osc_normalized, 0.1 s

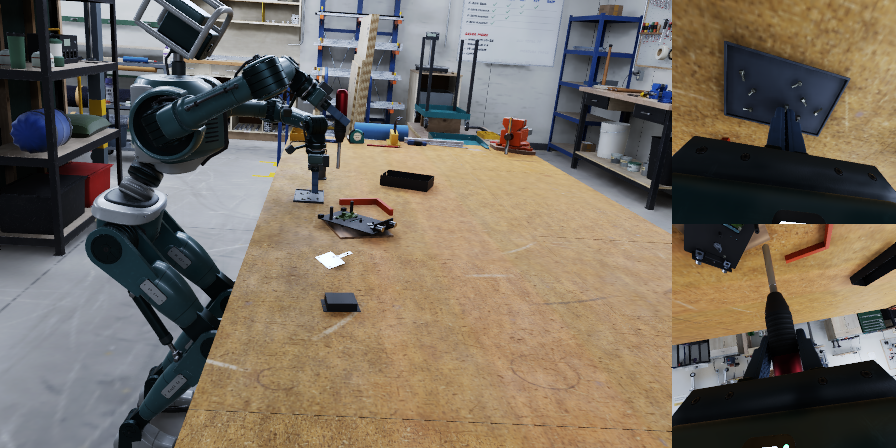R 488 -21 287, 79 14 -60, -17 98 0, 34. L 418 212 25, 4 -2 -100, -3 100 -2, 2. Base. Camera 434 -1713 511, 3 95 -30, 100 -1 6

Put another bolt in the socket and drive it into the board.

[0.000, 0.000, 0.000, 0.000, 0.000, 0.000, 1.00, 0.007, -0.038, 0.041, -0.097, -0.002, 0.125, 1.00, 0.000, 0.000, 0.000]
